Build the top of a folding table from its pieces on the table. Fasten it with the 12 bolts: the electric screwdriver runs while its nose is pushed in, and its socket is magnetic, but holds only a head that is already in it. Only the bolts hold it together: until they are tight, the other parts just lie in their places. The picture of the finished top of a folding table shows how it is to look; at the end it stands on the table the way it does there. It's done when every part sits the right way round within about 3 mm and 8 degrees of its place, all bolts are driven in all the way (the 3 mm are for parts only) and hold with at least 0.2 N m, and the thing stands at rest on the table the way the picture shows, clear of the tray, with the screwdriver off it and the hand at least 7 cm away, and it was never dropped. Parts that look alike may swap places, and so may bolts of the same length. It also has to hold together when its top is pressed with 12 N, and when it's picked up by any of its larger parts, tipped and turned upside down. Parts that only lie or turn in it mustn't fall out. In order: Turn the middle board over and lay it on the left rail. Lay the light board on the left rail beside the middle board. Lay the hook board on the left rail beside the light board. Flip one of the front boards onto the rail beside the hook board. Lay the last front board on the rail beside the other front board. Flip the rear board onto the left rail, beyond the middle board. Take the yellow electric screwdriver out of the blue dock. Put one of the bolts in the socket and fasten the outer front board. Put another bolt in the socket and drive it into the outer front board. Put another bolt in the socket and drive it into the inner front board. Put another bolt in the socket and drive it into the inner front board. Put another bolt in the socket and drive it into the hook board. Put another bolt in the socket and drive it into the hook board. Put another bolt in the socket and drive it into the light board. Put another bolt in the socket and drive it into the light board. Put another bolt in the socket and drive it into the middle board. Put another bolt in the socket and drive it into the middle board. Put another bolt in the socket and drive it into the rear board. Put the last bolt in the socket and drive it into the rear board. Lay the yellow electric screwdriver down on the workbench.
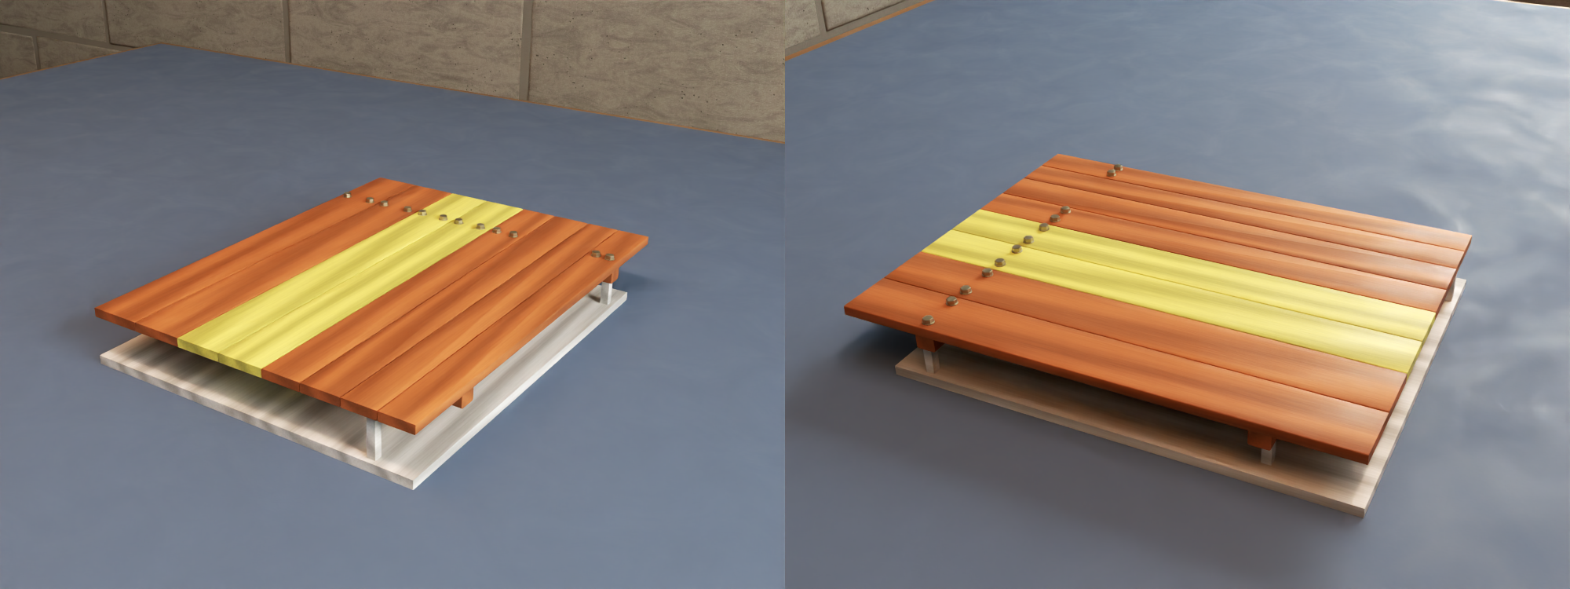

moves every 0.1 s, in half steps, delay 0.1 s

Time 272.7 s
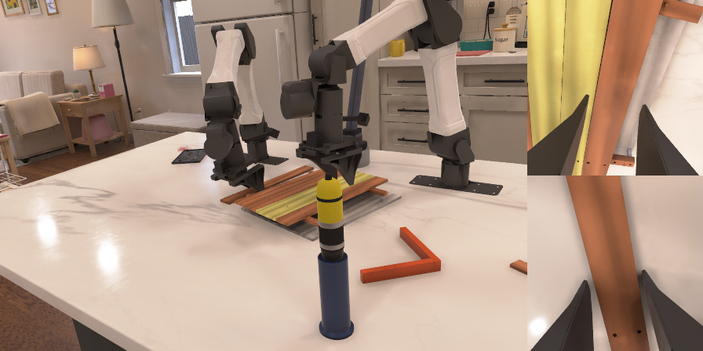C519 R487597527519597517566500425049 L539582478506600498562495421044

hold
hold
hold
R503508497
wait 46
R501502496 L493494504499500501500
R500494497 L486494508499500501507
R494482497500502500500 L472492517499500501500
R486472497500506500500 L459494527497498500500
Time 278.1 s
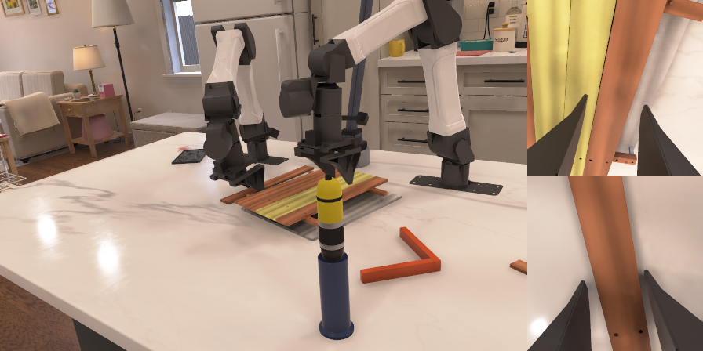C519 R487597527519597517566500425049 L538581479505600498562495421051

R467462499497514500500 L443496540494498500500
R449460503497522500500 L434496550493498499500
R428466510499530501500 L427494559492498500500
R412478517500538500500 L425492567493496501500
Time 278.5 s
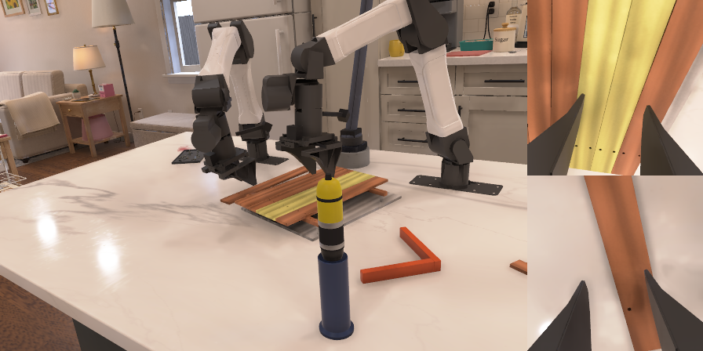C519 R481591527520597515559500419049 L527580486504600495562493422051

R401488528500542500500 L428494575493496501500
R397492538500546500500 L434498581493496501500
R400492547500546500500 L439508586493498504500
R404494554500544500500 L445518589493498504500
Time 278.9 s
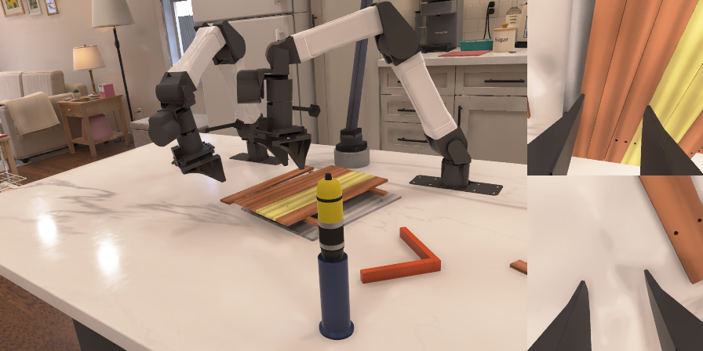C519 R462589532524597509534500406049 L513578500503599490564490424051

R418494554500538500500 L453524586493498504500
R432492551499532501500 L460528582494496503500
R448492541499526501500 L469530571496498504500
R468494530500516500500 L475530559496498504500
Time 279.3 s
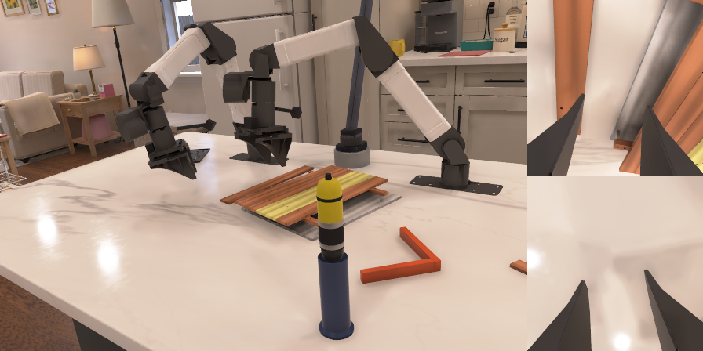C519 R445589542525597502506500400049 L503582517499599486566490425051

R482494518500508500500 L484526544
L486520531497498503500
L492514517
hold
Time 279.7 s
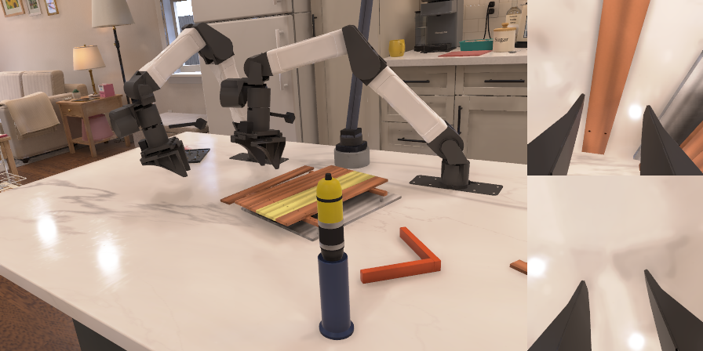C519 R441588545525597499498500400049 L499586526497599484567490426051

L497504503
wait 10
L497506500
L499512501
L500522503
L501536499499500499500
